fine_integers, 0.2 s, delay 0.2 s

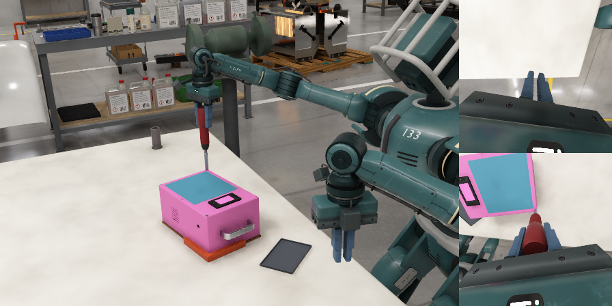R 547 -435 298, 3 2 -100, 50 -87 0, 34. L 421 341 267, 0 -1 -100, -100 9 0, 9. Base. Camera 792 1140 833, -19 -91 -38, -97 22 -5
54720,-43522,29751,-30250,-8024,-527,3412,42078,34050,26652,21144,-23211,98,865,0,0,0

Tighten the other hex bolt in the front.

54671,-43581,29251,-30279,-8025,-435,32,42057,34058,26643,21146,-23213,105,932,3,-15,0
